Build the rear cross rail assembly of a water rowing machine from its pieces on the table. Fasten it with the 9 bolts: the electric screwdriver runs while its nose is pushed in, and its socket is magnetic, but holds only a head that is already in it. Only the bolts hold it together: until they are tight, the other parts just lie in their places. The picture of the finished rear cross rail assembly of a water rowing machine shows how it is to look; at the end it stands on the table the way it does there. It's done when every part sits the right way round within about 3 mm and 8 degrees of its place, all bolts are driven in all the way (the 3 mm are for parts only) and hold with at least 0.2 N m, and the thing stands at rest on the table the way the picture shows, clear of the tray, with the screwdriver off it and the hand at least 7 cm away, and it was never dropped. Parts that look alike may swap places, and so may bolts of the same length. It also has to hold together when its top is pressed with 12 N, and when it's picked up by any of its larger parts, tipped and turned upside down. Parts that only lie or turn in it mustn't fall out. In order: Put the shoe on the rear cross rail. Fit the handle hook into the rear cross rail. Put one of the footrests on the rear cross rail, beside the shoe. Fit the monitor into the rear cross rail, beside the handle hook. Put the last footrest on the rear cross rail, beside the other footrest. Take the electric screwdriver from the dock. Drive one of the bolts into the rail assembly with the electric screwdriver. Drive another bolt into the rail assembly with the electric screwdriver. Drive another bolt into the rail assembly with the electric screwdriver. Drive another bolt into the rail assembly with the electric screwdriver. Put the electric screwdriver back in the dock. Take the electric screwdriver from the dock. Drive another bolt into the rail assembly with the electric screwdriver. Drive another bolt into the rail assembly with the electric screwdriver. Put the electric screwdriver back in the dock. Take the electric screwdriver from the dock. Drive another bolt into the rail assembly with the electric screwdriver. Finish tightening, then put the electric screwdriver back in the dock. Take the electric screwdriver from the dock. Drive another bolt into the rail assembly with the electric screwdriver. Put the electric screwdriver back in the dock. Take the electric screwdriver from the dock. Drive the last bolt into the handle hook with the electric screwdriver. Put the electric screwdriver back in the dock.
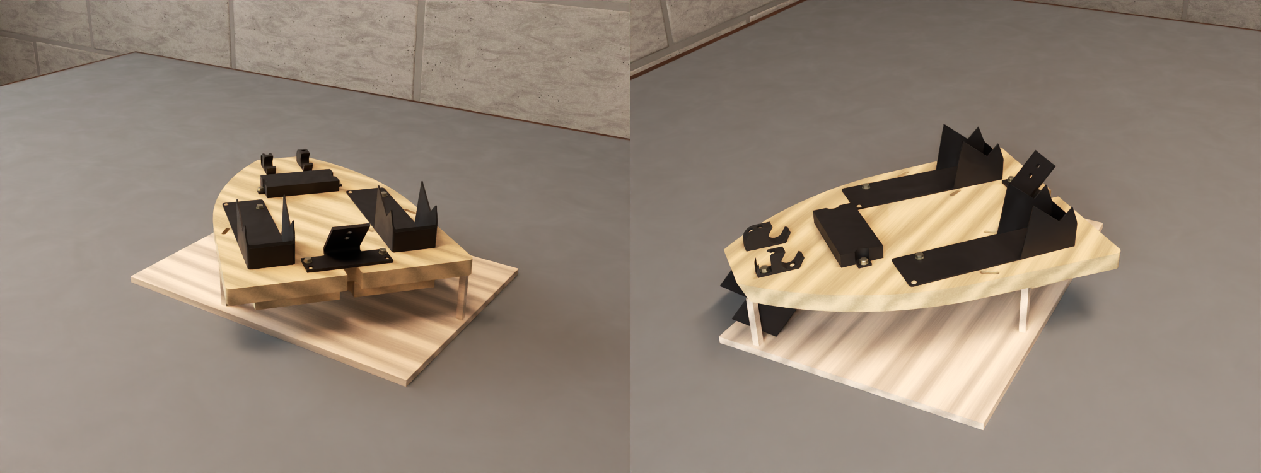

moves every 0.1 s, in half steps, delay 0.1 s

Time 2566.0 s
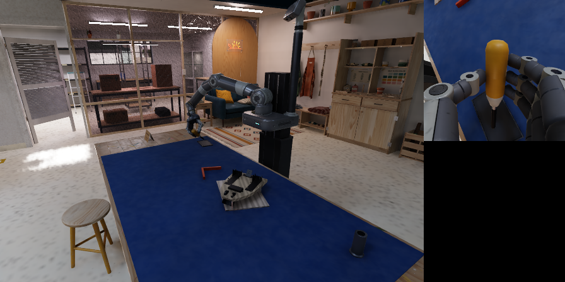C521 R460646700519566428410541515028t500476674i530527678m500527678r470528678e506540697

R482466409487500506500
R487472409488500507500
R489476405488500507500
R492478405489500506500e493466467
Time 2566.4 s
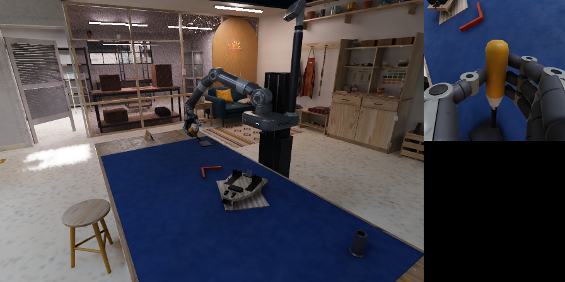C521 R457640682516561422408538511028t500476674i530527678m500527678r470528678e505533692

R495478409489500506500
R497476409491502505500
R500476409490502503500
R502478405490500503500
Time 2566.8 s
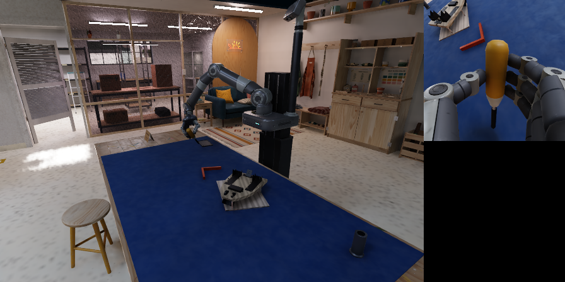C521 R456635658513554417407535509028t500476674i530527678m500527678r470528678e505523684

R503482404491500505500
R508484403492500506500
R512484402491500505500
R513484403491500505500
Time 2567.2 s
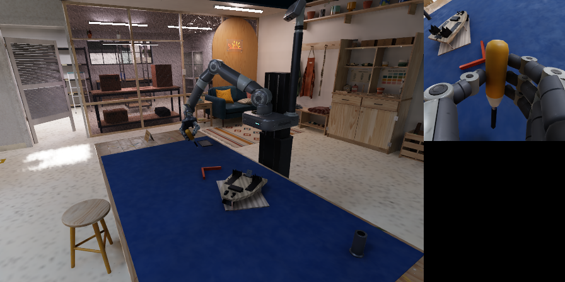C521 R457631636511549414405532506028t500476674i530527678m500527678r470528678e505517677

R516486406491500505500
R519486407491500505500
R523486406491502505500
R528488405491502505500
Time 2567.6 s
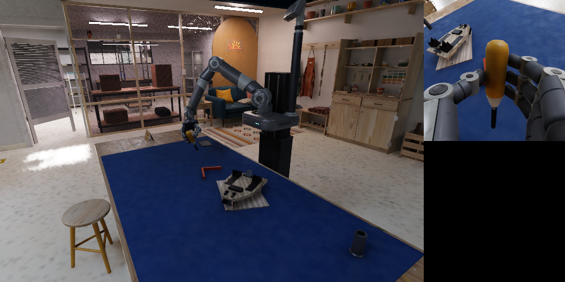C521 R461629614509543410404528505028t500476674i530527678m500527678r470528678e505513671

R529488409494500505500e498484466
R527488407494500505500
R526488409493500504500
R530488411491500505500
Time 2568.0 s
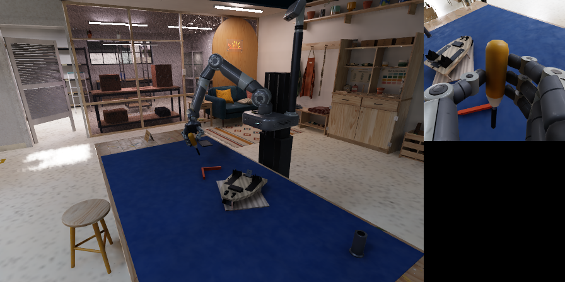C521 R467626593507539408403525503028t500476674i530527678m500527678r470528678e504510664

R535486411491500505500
R541486412491502505500
R542488413491502505500
R542492416493500504500
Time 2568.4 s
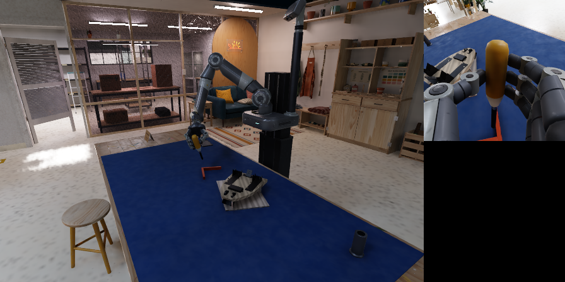C521 R475624575505533406402522502028t500476674i530527678m500527678r470528678e504509660

R545494416494500505500
R551492417492500506500
R555490419491500505500
R556492420491500505500
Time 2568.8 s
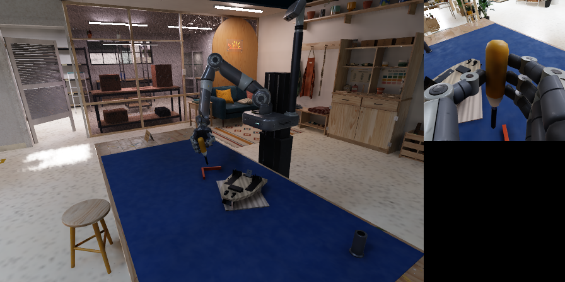C521 R487622554504527404402518501028t500476674i530527678m500527678r470528678e501511652

R560494419491500505500
R564494421491502505500
R563494425489502506500
R562494428489500506500
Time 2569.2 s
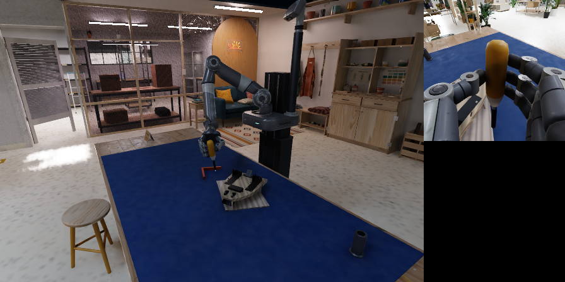C521 R500621536503520402401514500028t500476674i530527678m500527678r470528678e497517645

R565494428489500506500
R568494428489500506500
R569494430489500506500
R572494433489502506500
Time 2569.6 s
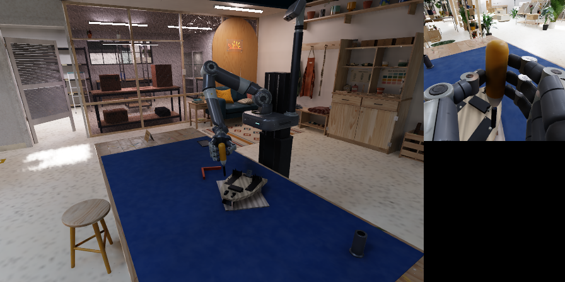C521 R515620520502512401400509499028t500476674i530527678m500527678r470528678e492525633

R579496435488502507500
R578498441486500509500e483568442
R569502448488500507500
R553508464489500506500
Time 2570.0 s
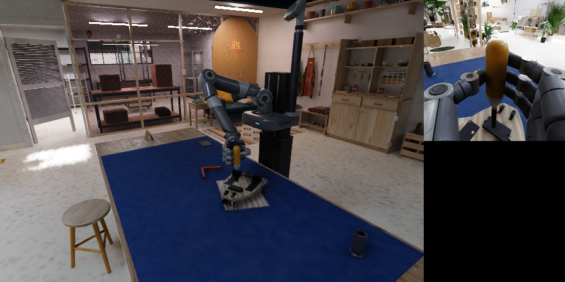C521 R531620506501503400400503499028t500476674i530527678m500527678r470528678e489538619

R536516478493500504500
R518520488496500501500
R505516496
R498510501
